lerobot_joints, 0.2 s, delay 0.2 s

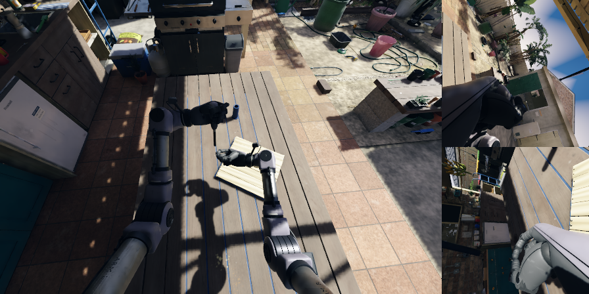R joints 21 -6 80 66 -79 52, 541 22 978, -27 95 15, 72 31 -62, 0, tips 16 41 108, 21 53 109, 5 44 67, -12 42 59, -28 39 53. L joints 40 -4 79 88 -82 49, 591 -27 1215, -49 -82 28, -81 55 21, 0, tips 35 -62 103, 21 -36 70, 5 -35 69, -11 -32 64, -26 -32 57. Torso joints 601. Base. Head 0 60. Camera 227 0 1617, 50 0 -87, 0 -100 0
{"right_j1.pos": 20.7, "right_j2.pos": -6.2, "right_j3.pos": 79.8, "right_j4.pos": 66.4, "right_j5.pos": -79.4, "right_j6.pos": 51.6, "right_grip.pos": 0, "right_thumb_x.pos": 16.3, "right_thumb_y.pos": 40.8, "right_thumb_z.pos": 108.0, "right_index_x.pos": 21.4, "right_index_y.pos": 52.6, "right_index_z.pos": 108.8, "right_middle_x.pos": 5.0, "right_middle_y.pos": 43.7, "right_middle_z.pos": 66.6, "right_ring_x.pos": -11.6, "right_ring_y.pos": 41.6, "right_ring_z.pos": 58.6, "right_little_x.pos": -27.5, "right_little_y.pos": 39.2, "right_little_z.pos": 53.0, "left_j1.pos": 39.7, "left_j2.pos": -4.1, "left_j3.pos": 79.4, "left_j4.pos": 88.4, "left_j5.pos": -81.7, "left_j6.pos": 48.7, "left_grip.pos": 0, "left_thumb_x.pos": 35.4, "left_thumb_y.pos": -62.0, "left_thumb_z.pos": 103.3, "left_index_x.pos": 21.0, "left_index_y.pos": -36.4, "left_index_z.pos": 69.7, "left_middle_x.pos": 5.0, "left_middle_y.pos": -35.4, "left_middle_z.pos": 69.0, "left_ring_x.pos": -10.6, "left_ring_y.pos": -31.7, "left_ring_z.pos": 63.6, "left_little_x.pos": -26.0, "left_little_y.pos": -32.3, "left_little_z.pos": 57.4, "t1.pos": 600.9, "forward.pos": 0.0, "left.pos": 0.0, "turn_left.pos": 0.0, "pan.pos": -0.1, "tilt.pos": 60.0}

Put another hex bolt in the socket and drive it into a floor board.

{"right_j1.pos": 21.2, "right_j2.pos": -6.9, "right_j3.pos": 80.9, "right_j4.pos": 65.3, "right_j5.pos": -78.6, "right_j6.pos": 53.3, "right_grip.pos": 0, "right_thumb_x.pos": 16.3, "right_thumb_y.pos": 44.8, "right_thumb_z.pos": 107.0, "right_index_x.pos": 20.4, "right_index_y.pos": 46.5, "right_index_z.pos": 104.8, "right_middle_x.pos": 5.0, "right_middle_y.pos": 44.7, "right_middle_z.pos": 64.6, "right_ring_x.pos": -11.6, "right_ring_y.pos": 42.6, "right_ring_z.pos": 56.7, "right_little_x.pos": -27.5, "right_little_y.pos": 40.2, "right_little_z.pos": 52.0, "left_j1.pos": 36.5, "left_j2.pos": -5.1, "left_j3.pos": 80.9, "left_j4.pos": 86.3, "left_j5.pos": -80.2, "left_j6.pos": 46.9, "left_grip.pos": 0, "left_thumb_x.pos": 34.7, "left_thumb_y.pos": -63.6, "left_thumb_z.pos": 102.9, "left_index_x.pos": 19.9, "left_index_y.pos": -44.1, "left_index_z.pos": 56.2, "left_middle_x.pos": 7.0, "left_middle_y.pos": -43.4, "left_middle_z.pos": 58.0, "left_ring_x.pos": -9.6, "left_ring_y.pos": -44.5, "left_ring_z.pos": 55.4, "left_little_x.pos": -25.9, "left_little_y.pos": -41.1, "left_little_z.pos": 48.7, "t1.pos": 601.1, "forward.pos": 0.0, "left.pos": 0.0, "turn_left.pos": 0.0, "pan.pos": -0.1, "tilt.pos": 60.0}
